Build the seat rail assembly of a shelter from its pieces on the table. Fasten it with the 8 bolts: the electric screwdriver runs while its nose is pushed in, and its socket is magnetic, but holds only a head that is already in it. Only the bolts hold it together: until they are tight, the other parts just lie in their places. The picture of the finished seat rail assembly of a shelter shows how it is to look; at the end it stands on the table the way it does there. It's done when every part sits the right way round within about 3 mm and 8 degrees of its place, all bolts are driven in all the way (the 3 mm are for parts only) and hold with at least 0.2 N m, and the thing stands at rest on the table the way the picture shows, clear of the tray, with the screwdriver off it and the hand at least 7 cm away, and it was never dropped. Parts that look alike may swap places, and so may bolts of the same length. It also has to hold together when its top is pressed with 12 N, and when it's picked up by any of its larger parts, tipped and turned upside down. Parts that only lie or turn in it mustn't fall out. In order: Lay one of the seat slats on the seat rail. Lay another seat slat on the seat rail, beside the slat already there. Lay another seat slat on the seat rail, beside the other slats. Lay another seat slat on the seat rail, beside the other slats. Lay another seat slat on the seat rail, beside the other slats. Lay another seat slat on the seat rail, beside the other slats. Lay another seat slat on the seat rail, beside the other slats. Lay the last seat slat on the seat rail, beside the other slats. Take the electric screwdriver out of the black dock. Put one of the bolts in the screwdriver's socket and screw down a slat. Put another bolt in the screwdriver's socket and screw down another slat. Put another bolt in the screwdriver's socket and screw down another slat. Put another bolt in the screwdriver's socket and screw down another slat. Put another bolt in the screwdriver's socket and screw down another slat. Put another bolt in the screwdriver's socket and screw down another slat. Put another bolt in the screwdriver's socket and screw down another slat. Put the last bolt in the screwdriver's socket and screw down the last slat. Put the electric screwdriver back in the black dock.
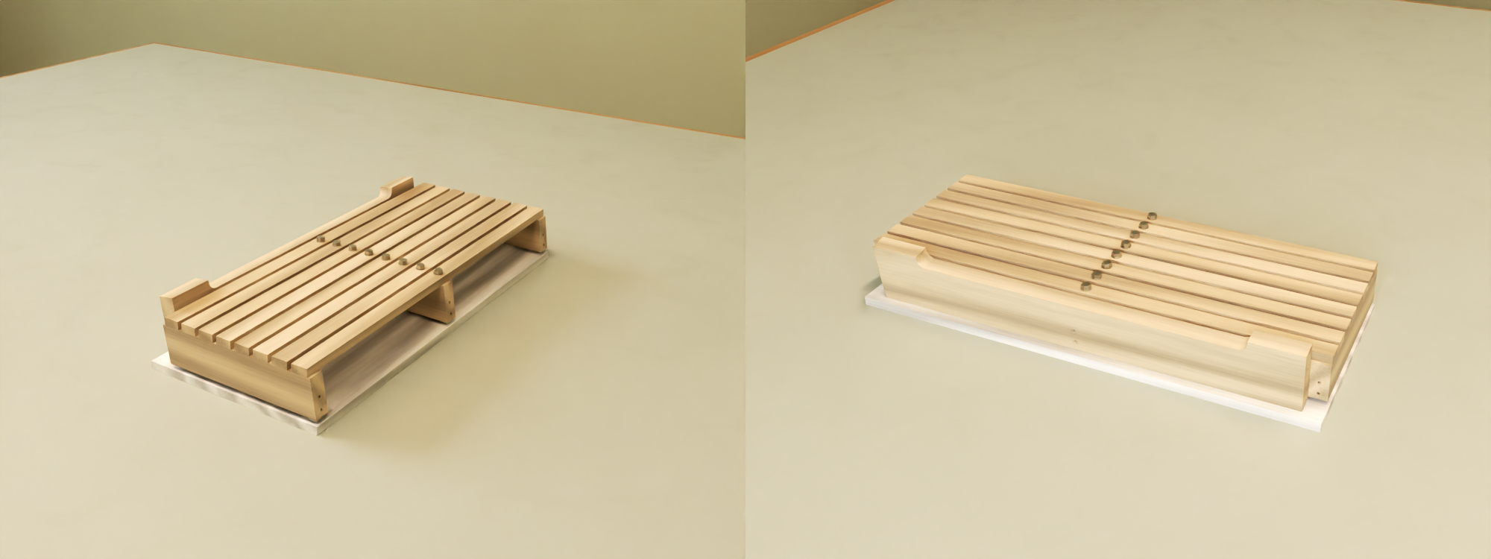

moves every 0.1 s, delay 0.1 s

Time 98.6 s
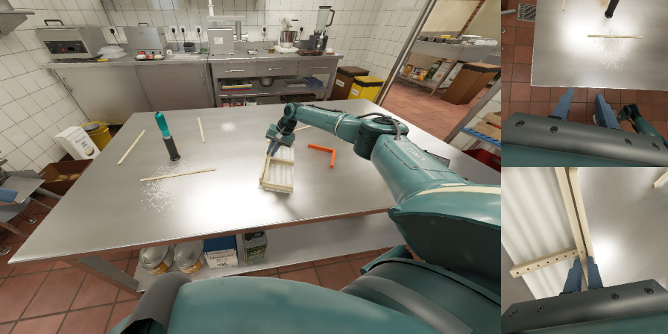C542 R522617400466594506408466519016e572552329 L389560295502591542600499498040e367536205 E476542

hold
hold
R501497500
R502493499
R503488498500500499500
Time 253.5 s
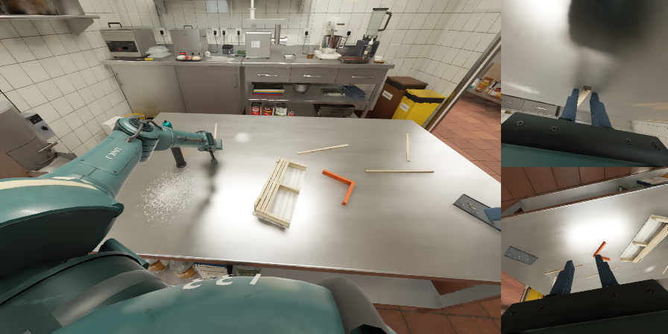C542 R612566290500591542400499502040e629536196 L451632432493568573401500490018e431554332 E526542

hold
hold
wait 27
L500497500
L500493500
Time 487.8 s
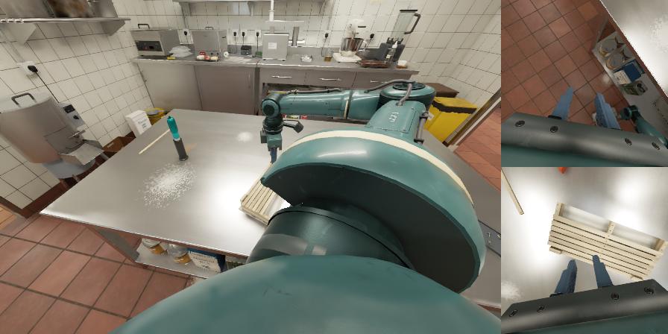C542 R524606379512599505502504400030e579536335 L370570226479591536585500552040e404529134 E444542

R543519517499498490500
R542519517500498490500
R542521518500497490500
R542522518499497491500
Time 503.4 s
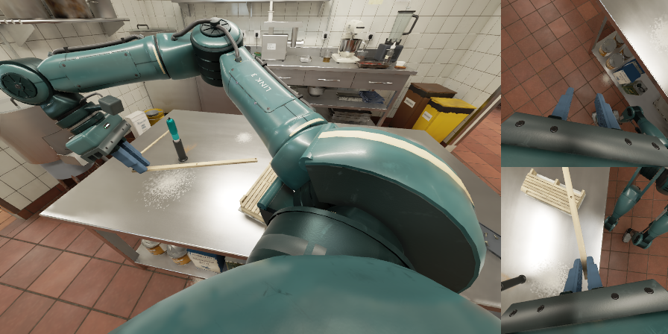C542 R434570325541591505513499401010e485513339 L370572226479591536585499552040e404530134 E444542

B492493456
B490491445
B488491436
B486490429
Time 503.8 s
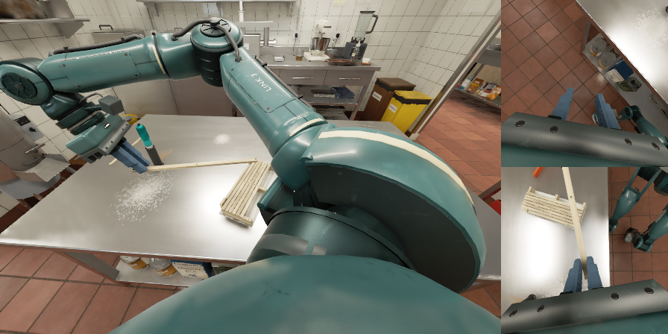C542 R434570325541591505513499401010e482513338 L370572226479591536585500552040e405530131 E444542

B485490425
B485489424
B486489425
B486490428
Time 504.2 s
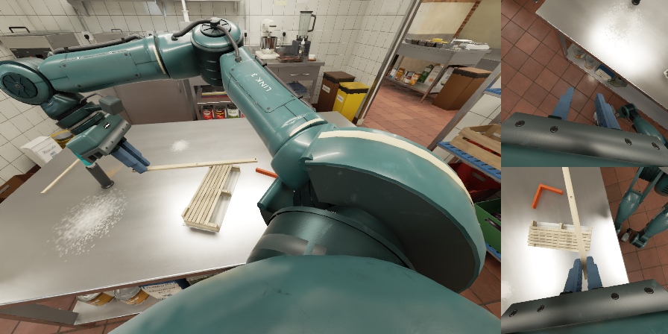C542 R434570325541591504513499401010e481513338 L370572226479591536585500552040e405530131 E444542

B487491434
B489492443
B492493454
B494495466
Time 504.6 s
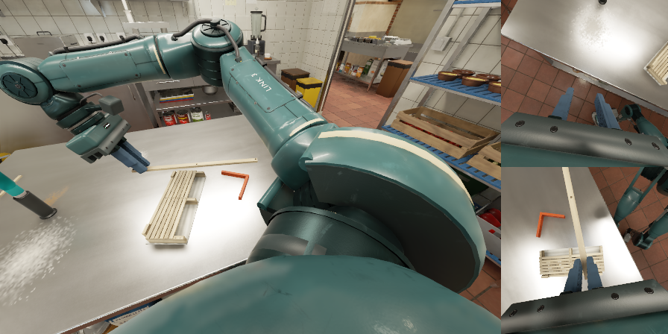C542 R434570325541591504513499401010e483513338 L370572226479591536585500552040e404530132 E444542

B496497479
B498499491
B499498491
B499495479
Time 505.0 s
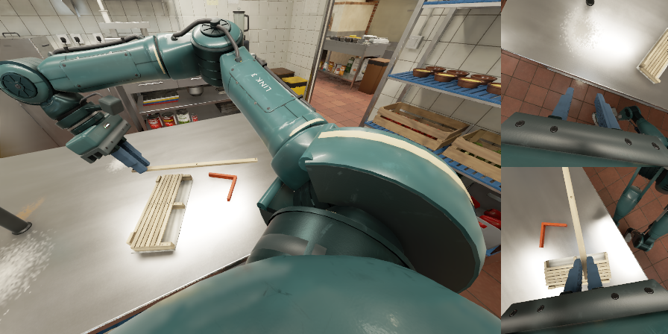C542 R434570325541591505513499401010e485513339 L370572226479591536585500552040e404530134 E444542

B498492463
B496489450
B495486441
B494484433
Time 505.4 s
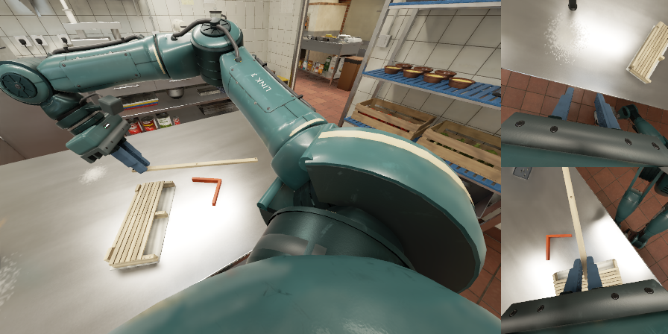C542 R434570325541591505513499401010e482513338 L370572226479591536585499552040e405530131 E444542

B494483427
B493483423
B493483424
B494483427
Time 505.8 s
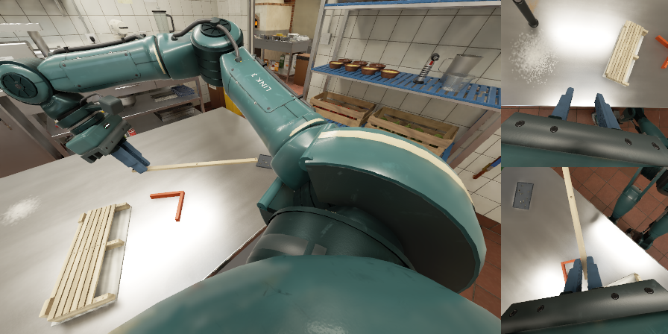C542 R434570325541591504513499401010e482513338 L370572226479591536585500552040e406530130 E444542

B495485432
B495487440
B496489450
B497491463
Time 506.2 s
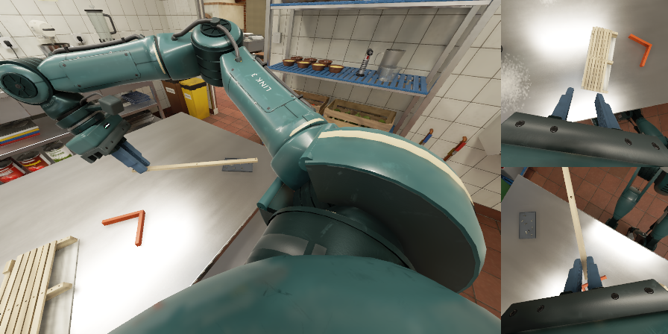C542 R434570325541591504513499401010e483513338 L370572226479591535585500552040e405530132 E444542

B498494476
hold
hold
hold
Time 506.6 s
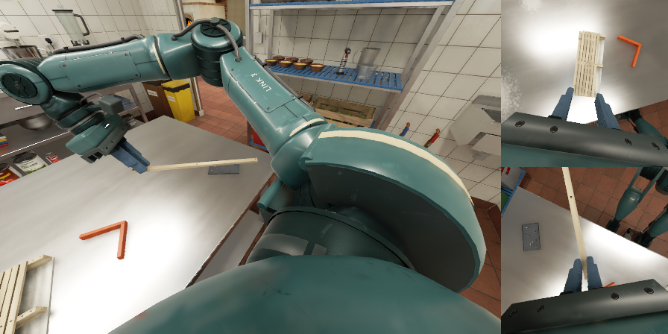C542 R434570325541591504513499401010e485513339 L370572226479591535585500552040e403530134 E444542

hold
hold
hold
hold
hold
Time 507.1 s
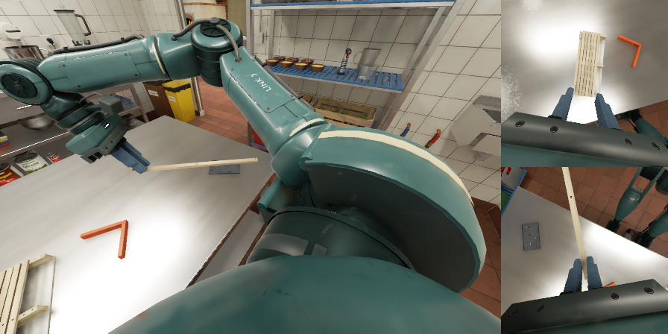C542 R434570325541591505513499401010e485513339 L370572226479591536585500552040e404530134 E444542

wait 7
E505500
E522500
E551500
E585500
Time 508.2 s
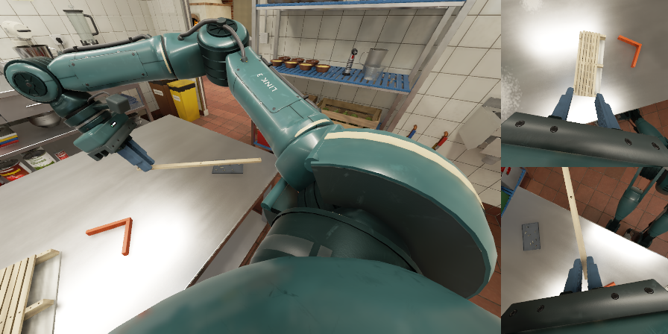C542 R439570328541591503508499400010e490513339 L370572232480591537588500548040e400530138 E446542

E615499
E638499
E650500
E650500
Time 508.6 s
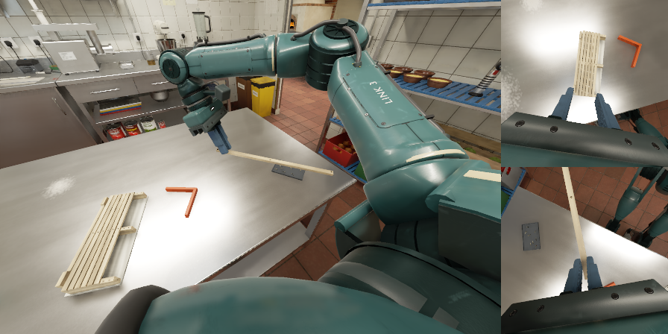C542 R492570345538591483461499408010e543514330 L387572291500591542600500502040e369530195 E474542

E639500
E617500
E586500
E551500
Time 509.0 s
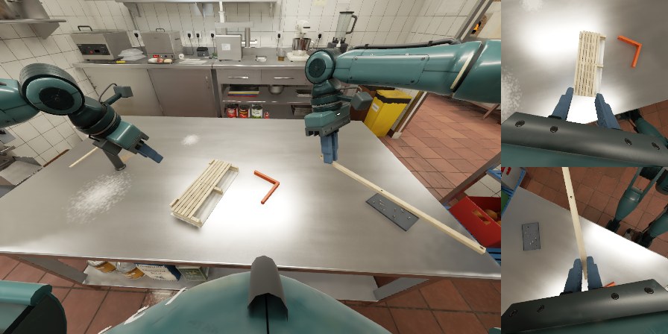C542 R557570329522591466417499444010e592513290 L439572342522591535585500447040e372530271 E507542

hold
hold
hold
hold
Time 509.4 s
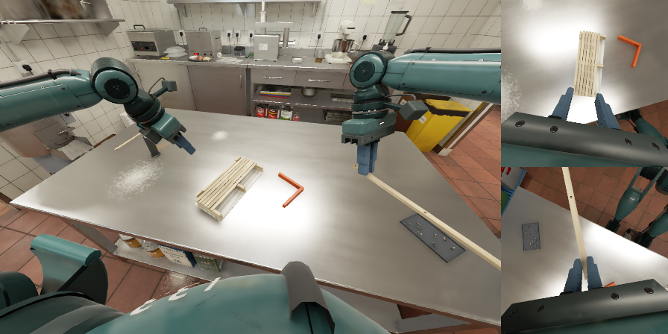C542 R569570321518591463411499455010e599513278 L454572349527591532578500437040e379530287 E514542

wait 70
R498498501500500503500
R494496503501499506500
R489493506501498513500 L504501499500501498500
R483489510502497519500 L508502497499503495500
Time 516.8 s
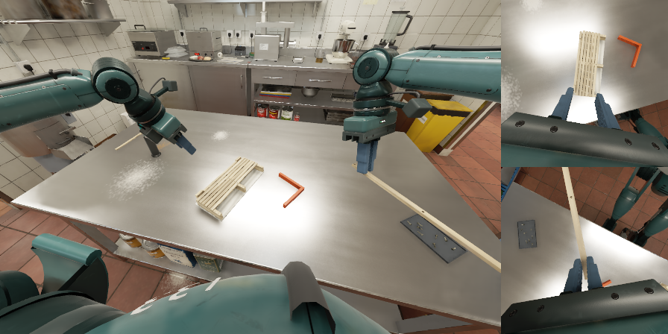C542 R567569322513592464411494454010e599514277 L454572349527591532577499437040e379530287 E514542

R478485513504496525500 L517504493498507490500
R474483514506495529500 L525505490497510484500
R473480515507495530500e507509498 L533507487497513479500
R472479516508496530500 L538508485496515476500
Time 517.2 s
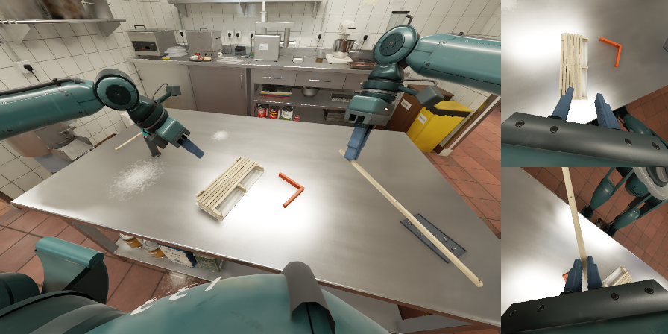C542 R558562328479593470423465447010e602517277 L463574345546585525568484429040e378532286 E514542

R472478517510496529500 L539508484496516475500
R472478516511496529500 L539507484497516474500
R473478515512497529500e508515498 L540506483498515474500
R474478515513498529500 L540504484498514473500
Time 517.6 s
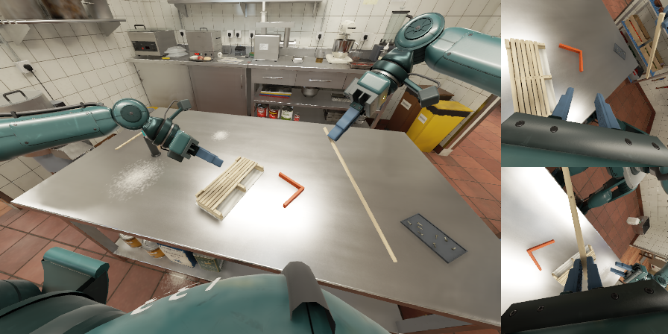C542 R546553335443580480446446436010e605523276 L479577338577563507540460417040e378536287 E514542

R475477515515499528500 L539503484498514473500
R476477515516500527500 L538504484498513473500
R480479513514501522500 L534504485499511476500
R484484510511501517500e502521501 L529503487499510480500e516540512
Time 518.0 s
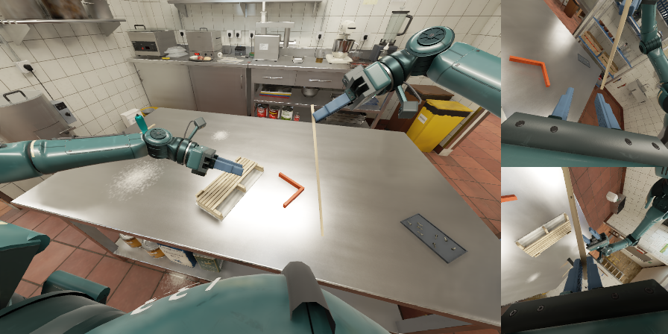C542 R535543341416554494469444423010e608531276 L496579331595530488506448414040e383544294 E514542

R487487508509501514500 L525502488499508483500e516547507
R490490506507501512500 L525503488499506484500
R493492504505501508500 L526502489499505487500
R496495502503501504500 L522500492500504492500e517527504
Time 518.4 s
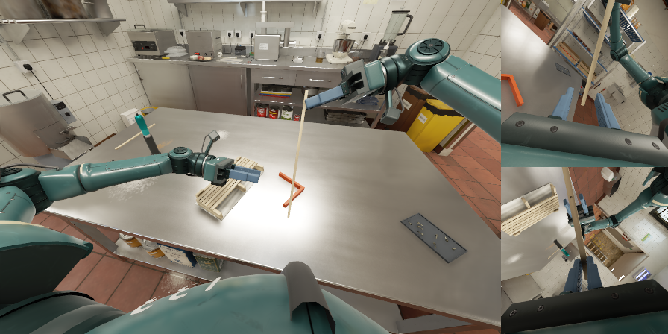C542 R531537344407537502478449417010e608539276 L507579326597506477483449416040e390561298 E514542

R499498501501500502500 L515501495500502496500
R500500500 L508500498
hold
L500500500
